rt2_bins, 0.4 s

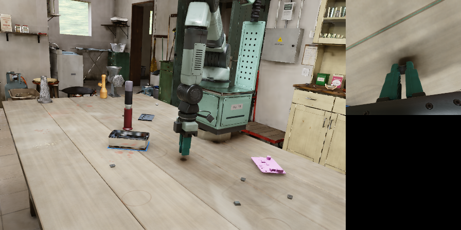R 297 157 32, 0 0 -100, 26 97 0, 14. Camera 884 850 420, -58 -77 -27, -81 58 8

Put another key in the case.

0 147 100 157 129 128 52 229
